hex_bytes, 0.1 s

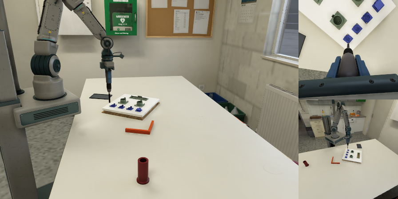R -243 363 1325, 0 100 0, 43 0 -90, 34. Base. Camera 569, 1 34 94, 100 -2 0

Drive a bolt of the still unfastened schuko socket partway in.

802803821800800800C73800800800
